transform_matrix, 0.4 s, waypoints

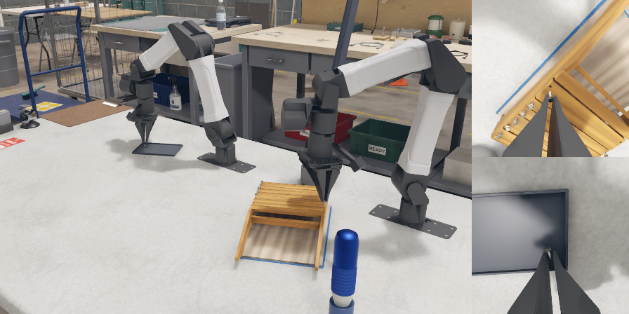R 124 -609 24, 0 -3 -100, 59 -80 3, 8. L 245 159 97, 4 -4 -100, 84 -53 6, 6. Camera 1151 657 618, -71 -59 -38, -64 77 -2
right matrix: 0.804 0.595 0.001 0.124 0.594 -0.804 -0.034 -0.609 -0.019 0.028 -0.999 0.024; gripper: 0.008
left matrix: 0.535 0.844 0.042 0.245 0.845 -0.533 -0.045 0.159 -0.015 0.060 -0.998 0.097; gripper: 0.006

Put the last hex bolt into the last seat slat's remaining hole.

right matrix: 0.842 0.540 0.001 0.115 0.539 -0.840 -0.054 -0.614 -0.028 0.046 -0.999 0.030
left matrix: 0.536 0.843 0.042 0.245 0.844 -0.534 -0.044 0.159 -0.014 0.059 -0.998 0.097; gripper: 0.002
